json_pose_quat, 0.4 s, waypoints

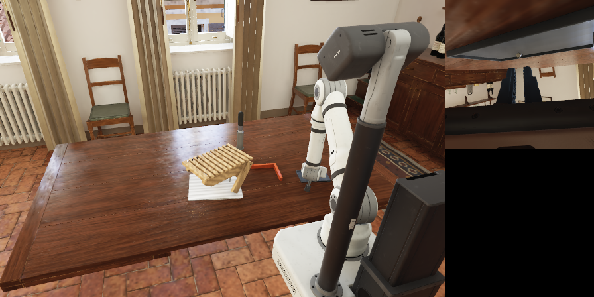R 549 -205 37, 67 -58 -47, 65 76 -1, 10. Base. Camera -505 575 874, 83 -23 -50, -27 -96 0
{"arm": {"position": [0.549, -0.205, 0.037], "rotation": [0.481, 0.297, 0.805, -0.181], "gripper": 0.010}, "base": [0.000, 0.000, 0.000]}

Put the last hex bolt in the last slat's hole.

{"arm": {"position": [0.550, -0.205, 0.016], "rotation": [0.487, 0.287, 0.807, -0.172]}}
